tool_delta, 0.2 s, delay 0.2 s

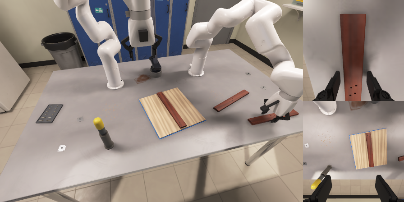R -44 294 582, 0 100 0, 98 0 22, 89. L 662 626 497, 0 100 0, -23 0 97, 58. Camera 658, -1 71 71, 100 2 0

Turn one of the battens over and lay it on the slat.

R500500500 L500499505500500500460
